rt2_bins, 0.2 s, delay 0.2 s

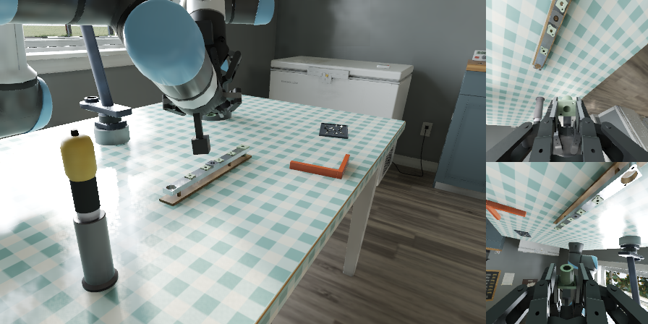R 466 -113 191, -41 78 -48, -85 -52 -12, 35. L 444 -83 217, 33 -36 -87, 85 52 11, 25. Camera 843 -585 342, -49 78 -39, 84 54 3

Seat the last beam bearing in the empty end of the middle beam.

0 134 117 132 128 128 128 151 128 128 128 128 128 128 208
